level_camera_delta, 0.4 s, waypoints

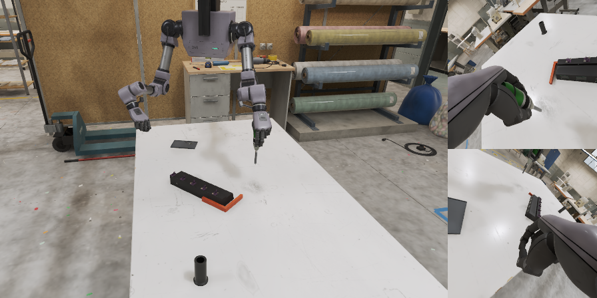R -419 687 1550, 0 100 0, 74 0 -68, 0, tips 16 41 108, 21 50 109, 5 44 70, -11 41 62, -27 38 56. L 160 607 1282, -3 100 8, -16 -8 98, 28, tips 14 -25 124, 22 -68 125, 5 -68 125, -12 -43 56, -28 -40 51. Base. Camera 831, 1 45 89, 100 -2 0

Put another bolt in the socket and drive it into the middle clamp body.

R501501501500500500501t501500500i500499500m500500499r500500499l500500500 L501499501500500500485t505466487i499520493m499519491r500501501l500501501 B552469394
